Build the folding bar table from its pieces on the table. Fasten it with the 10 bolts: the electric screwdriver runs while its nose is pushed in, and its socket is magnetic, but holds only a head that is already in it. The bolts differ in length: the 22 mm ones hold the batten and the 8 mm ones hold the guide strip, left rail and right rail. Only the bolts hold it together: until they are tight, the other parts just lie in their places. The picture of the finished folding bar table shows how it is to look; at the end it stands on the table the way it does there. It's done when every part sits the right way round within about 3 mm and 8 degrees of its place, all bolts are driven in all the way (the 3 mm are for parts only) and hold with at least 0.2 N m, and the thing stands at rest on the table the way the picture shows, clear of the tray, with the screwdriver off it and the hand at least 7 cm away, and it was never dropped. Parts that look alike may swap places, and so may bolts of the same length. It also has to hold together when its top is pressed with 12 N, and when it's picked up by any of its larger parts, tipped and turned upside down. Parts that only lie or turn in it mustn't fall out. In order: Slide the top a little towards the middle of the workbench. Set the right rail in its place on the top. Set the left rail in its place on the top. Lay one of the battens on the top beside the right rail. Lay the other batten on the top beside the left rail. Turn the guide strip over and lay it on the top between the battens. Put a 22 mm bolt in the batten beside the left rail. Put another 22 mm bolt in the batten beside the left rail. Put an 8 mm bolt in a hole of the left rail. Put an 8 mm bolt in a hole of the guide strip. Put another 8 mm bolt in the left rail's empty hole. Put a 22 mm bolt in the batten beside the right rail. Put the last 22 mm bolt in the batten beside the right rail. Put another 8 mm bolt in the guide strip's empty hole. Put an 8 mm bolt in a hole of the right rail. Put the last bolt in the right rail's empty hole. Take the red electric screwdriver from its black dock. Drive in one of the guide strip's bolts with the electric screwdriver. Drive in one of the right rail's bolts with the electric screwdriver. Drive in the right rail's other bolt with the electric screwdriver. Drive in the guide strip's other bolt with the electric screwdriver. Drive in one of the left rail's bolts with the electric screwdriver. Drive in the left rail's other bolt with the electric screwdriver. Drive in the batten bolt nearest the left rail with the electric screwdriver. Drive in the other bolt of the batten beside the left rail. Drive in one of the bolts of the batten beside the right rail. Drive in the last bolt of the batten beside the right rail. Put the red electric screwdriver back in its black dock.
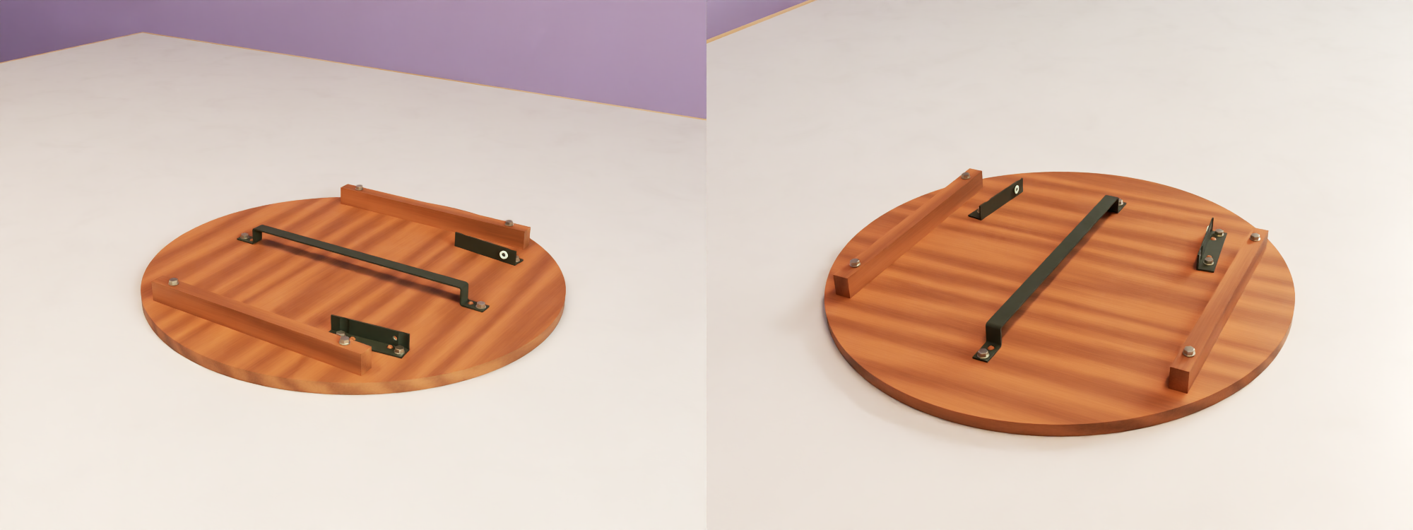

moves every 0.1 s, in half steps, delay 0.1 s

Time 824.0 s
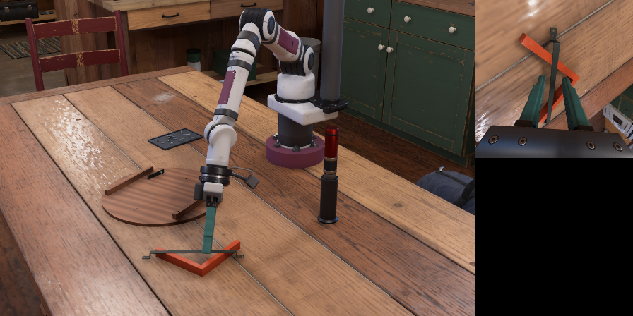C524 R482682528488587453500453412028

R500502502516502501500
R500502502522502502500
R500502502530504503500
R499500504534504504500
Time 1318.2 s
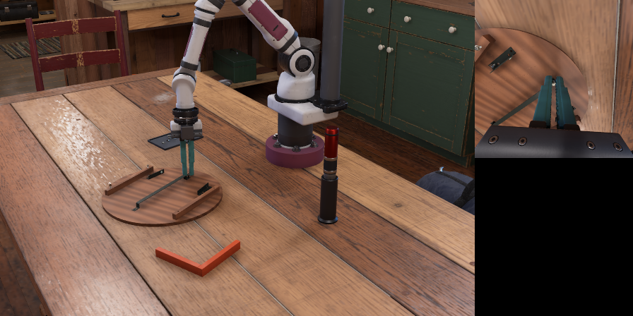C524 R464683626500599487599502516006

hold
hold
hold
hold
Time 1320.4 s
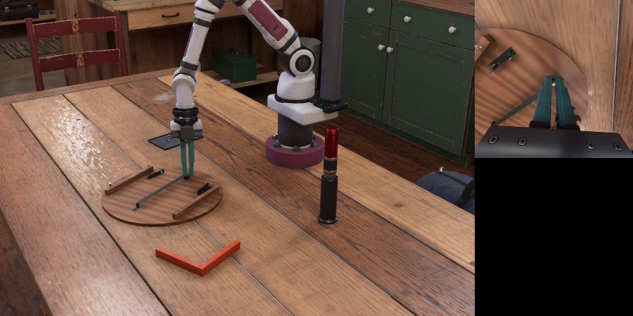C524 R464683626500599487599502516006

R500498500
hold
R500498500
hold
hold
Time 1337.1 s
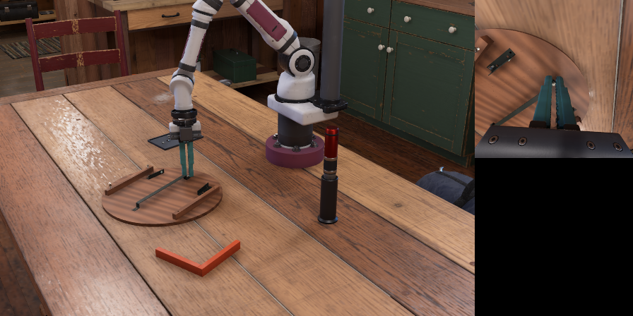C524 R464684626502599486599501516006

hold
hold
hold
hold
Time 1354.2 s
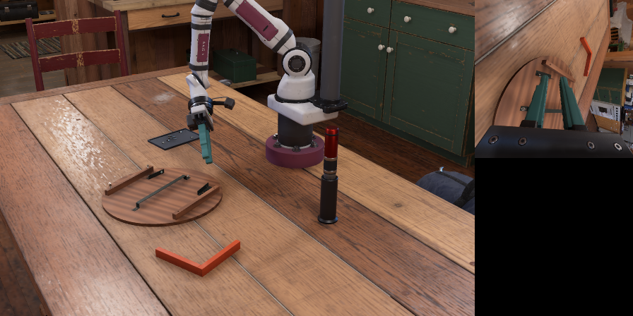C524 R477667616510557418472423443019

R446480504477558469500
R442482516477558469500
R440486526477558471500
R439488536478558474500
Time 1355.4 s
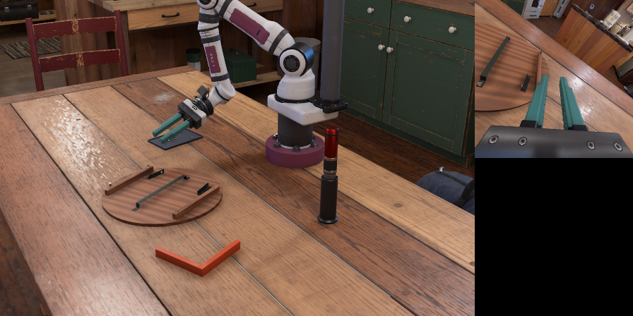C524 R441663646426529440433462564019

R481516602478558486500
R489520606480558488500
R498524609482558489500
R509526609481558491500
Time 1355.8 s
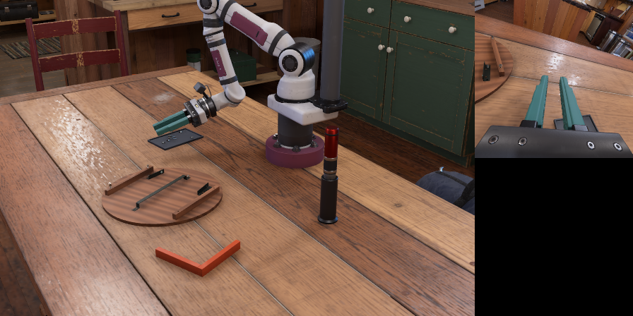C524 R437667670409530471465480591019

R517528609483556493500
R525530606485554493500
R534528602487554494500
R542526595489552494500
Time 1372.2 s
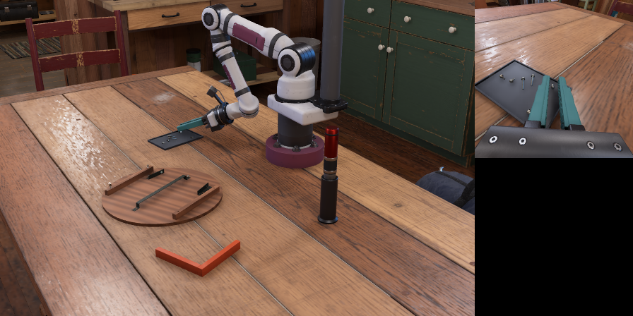C524 R451682710413538531533500594013

R500514498
R502510500
hold
hold
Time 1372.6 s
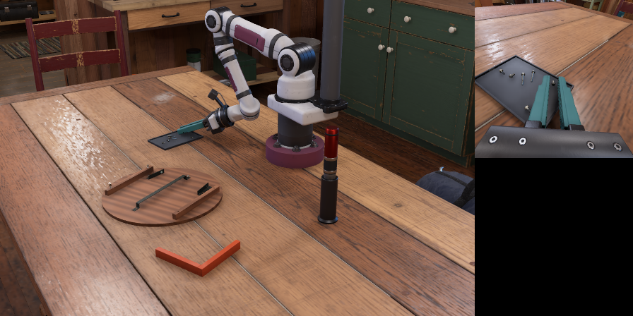C524 R451684710412537528530500595013

R500502498500500498487
hold
hold
hold
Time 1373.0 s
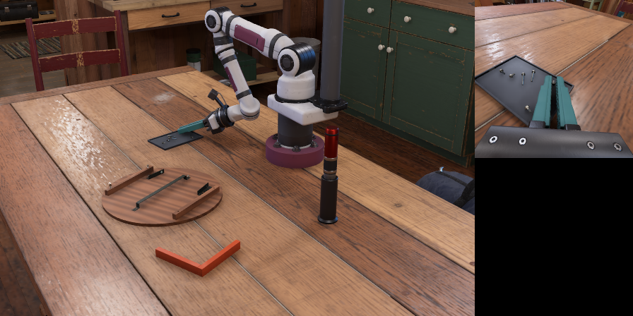C524 R451684710412538528530500595006

hold
hold
hold
hold
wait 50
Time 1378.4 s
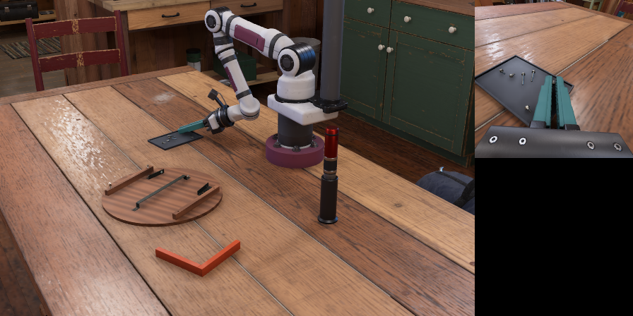C524 R451684710412538528530500595006

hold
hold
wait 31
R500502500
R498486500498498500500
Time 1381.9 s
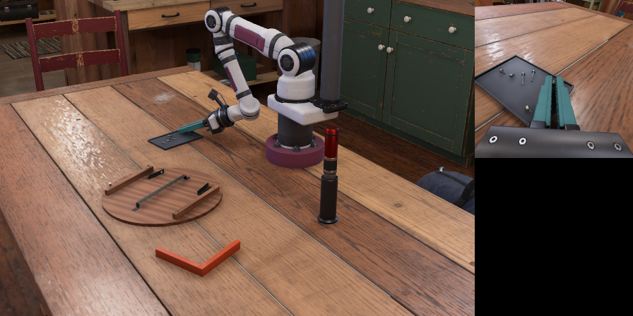C524 R451684710412538528530500595006

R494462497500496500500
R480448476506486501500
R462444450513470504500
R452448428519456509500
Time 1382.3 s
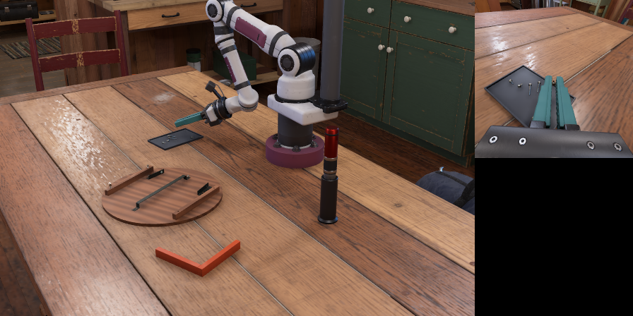C524 R447675706410537522522497597007

R451456414523448510500
R454460404526444513500
R463464400528442515500
R474466400530442516500
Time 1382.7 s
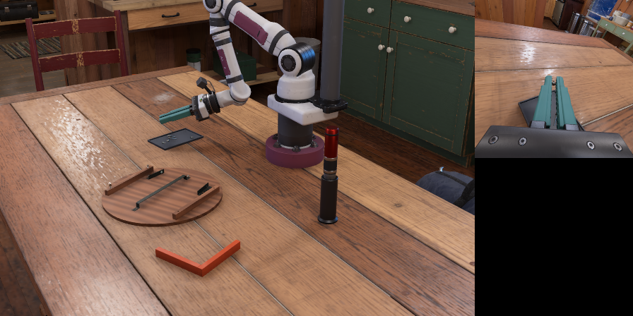C524 R437666687405529492486479597006

R482468399529442518500
R490470401529442519500
R499472402531444520500
R509476408533444522500
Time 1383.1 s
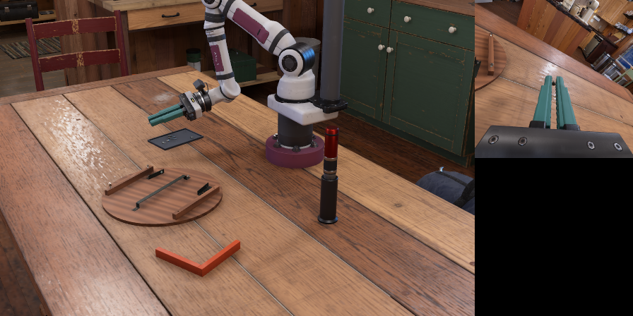C524 R434659665412523459453455576006

R516482411532444524500
R524486415530444526500
R529490420530444526500
R535494429531444528500
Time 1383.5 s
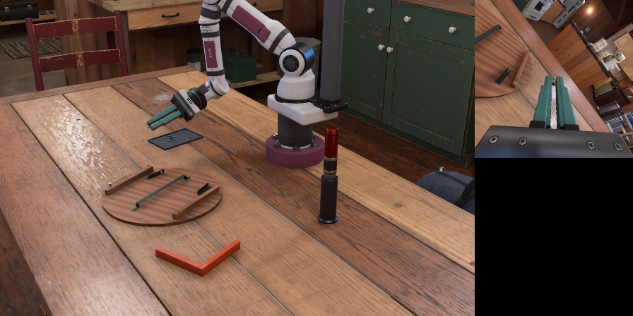C524 R438655646431522431439431539006

R538498434531444530500
R542502438529444532500
R544506447528444534500
R547510454528444534500
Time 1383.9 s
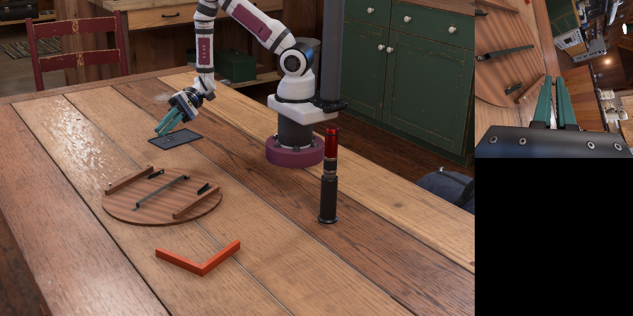C524 R446655631458527414450413497006

R548512460528444536500
R547516468526444537500
R547518476524444537500
R543518486524444537500
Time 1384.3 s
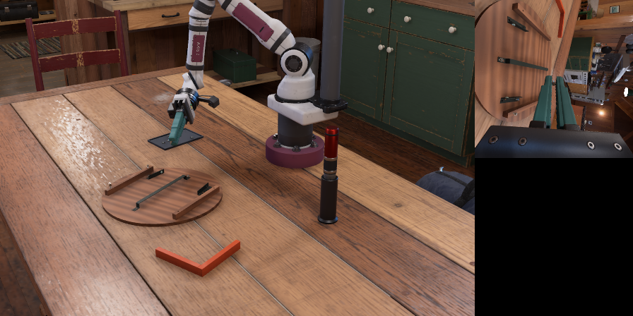C524 R457658623487538409485408464006

R538520491524444537500
R533524496521444538500
R528526501520444538500
R523528508520444538500
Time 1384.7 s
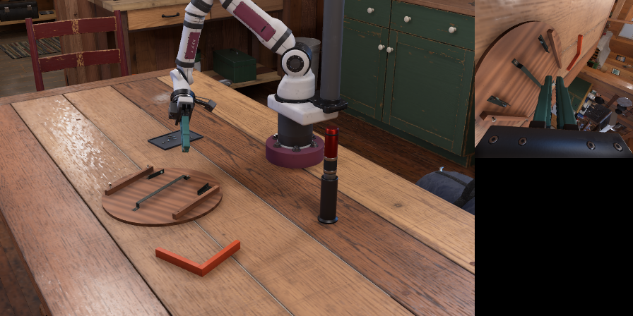C524 R465663622512553416530418452006

R516526513518442538500
R509524518517442540500
R503524519517442540500
R496524522516440537500
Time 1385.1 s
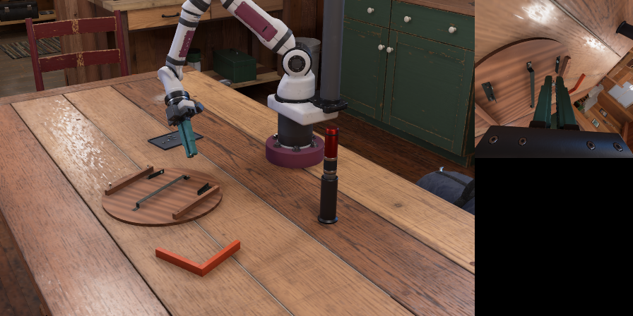C524 R468669625527570433571439465006

R487522524516440537500
R479520525514440537500
R473518524514438537500
R466516520514438537500
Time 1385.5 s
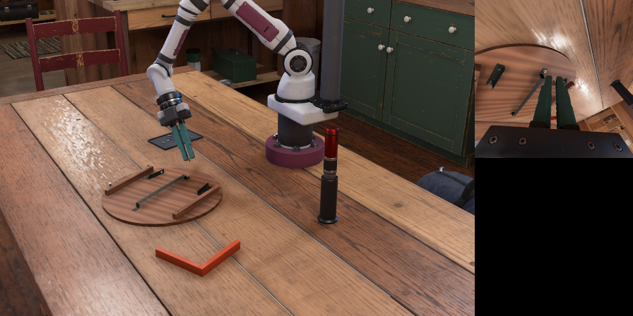C524 R465674630531584456594465501006

R458510519514438535500
R450506515514436535500
R448504509512436535500
R444504504512438533500
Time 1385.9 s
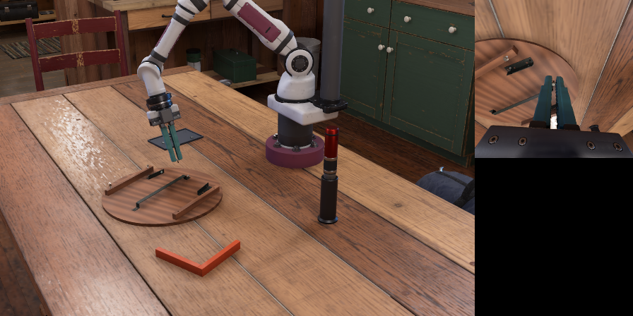C524 R455676634523595479589488545006

R441506501513442531500
R455516500508458522500
R480528500504480513500
R494524499501494506500
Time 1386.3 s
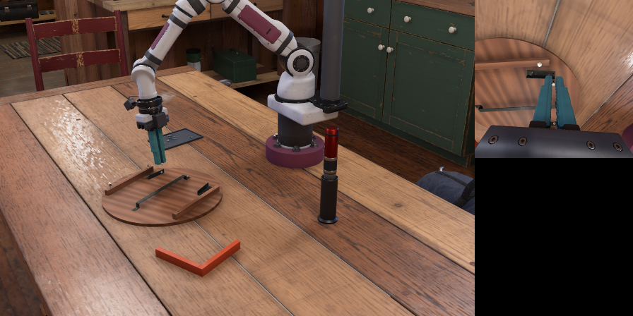C524 R444679634510599492567499574006

R500510500500498502500
hold
hold
hold
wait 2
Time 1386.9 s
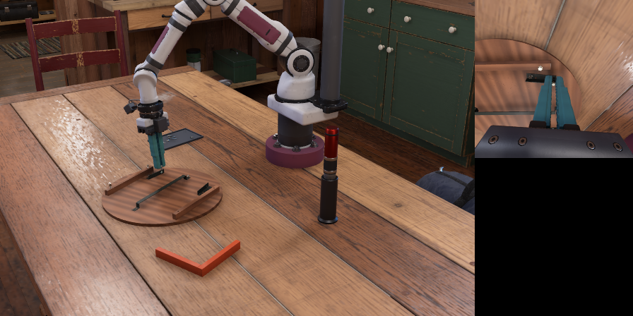C524 R444681635509599493566500575006

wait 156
R498504500
R498506502
R500508502500502500500
R500508500
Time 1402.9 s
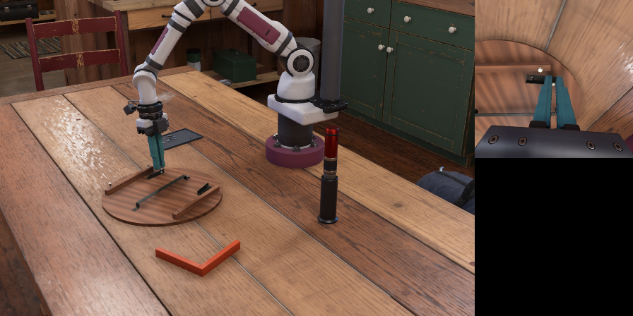C524 R443682635509599493566500575006

hold
hold
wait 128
R500500500498500498500
R500500502497498495500
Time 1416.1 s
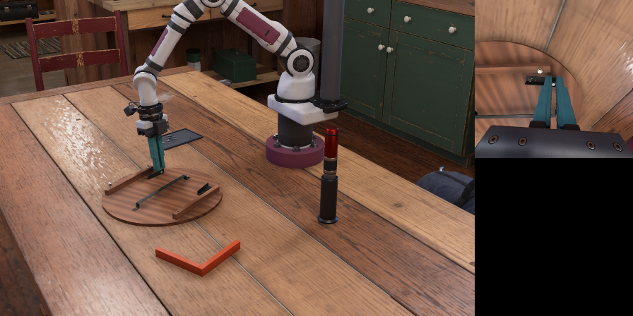C524 R443683635509599492567500575006

R498500502495498495500
hold
hold
hold
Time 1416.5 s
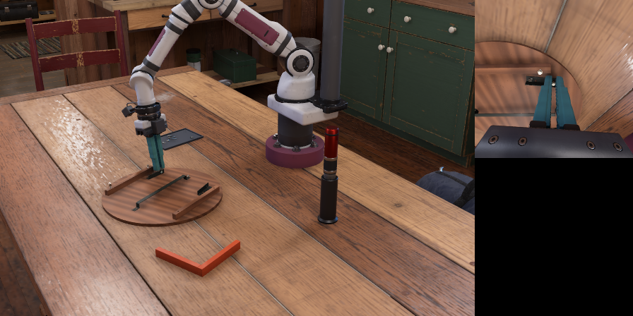C524 R443683635512599490566500575006

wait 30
R502500500502500500500
R502500500502502500500
hold
hold
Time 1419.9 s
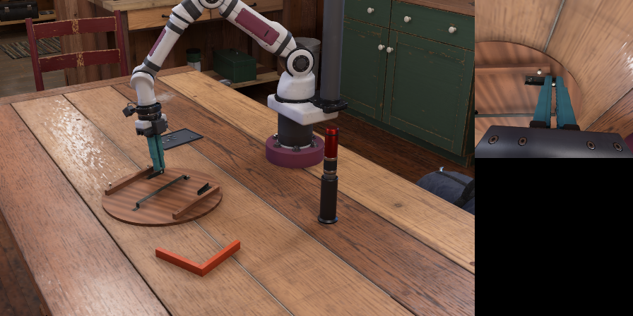C524 R444683635511599491567499575006

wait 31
R500502500
R500504500
hold
R500502500
R500502500
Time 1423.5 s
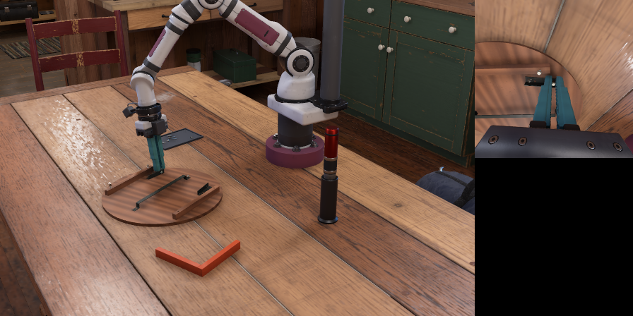C524 R443683635511599491567499575006

R500502500
R500504500
hold
R500502500
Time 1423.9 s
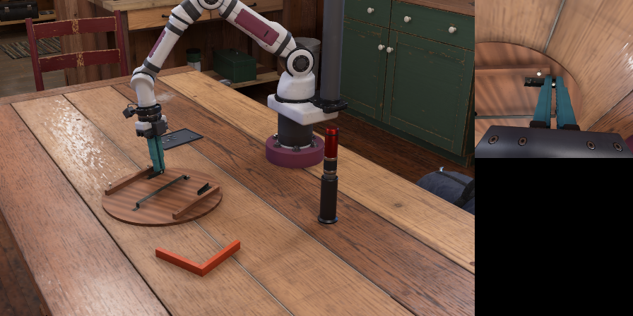C524 R443684635511599491567499575006

R500502500
R500504500
hold
hold
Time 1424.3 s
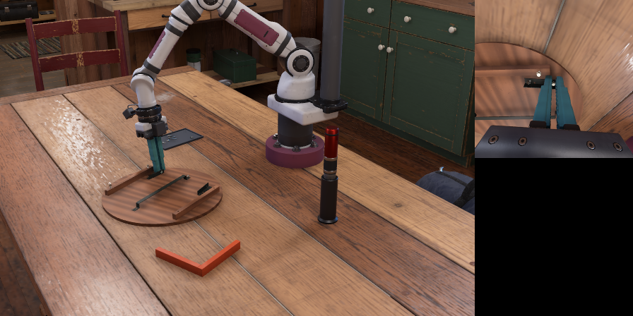C524 R444684635512599491567499575006

hold
hold
hold
hold
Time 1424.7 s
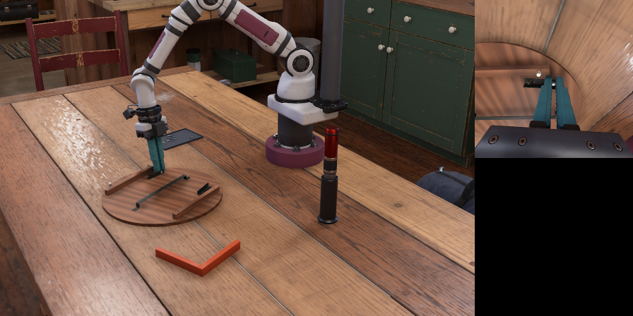C524 R444684635512599491567499575006

hold
hold
hold
hold
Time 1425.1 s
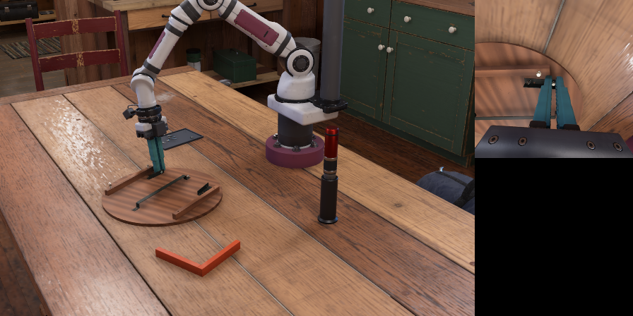C524 R444684635512599491567499575006

hold
hold
hold
hold
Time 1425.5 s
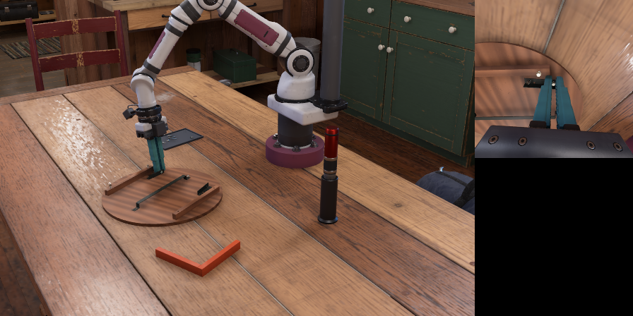C524 R444684635512599491567499575006

hold
hold
hold
hold
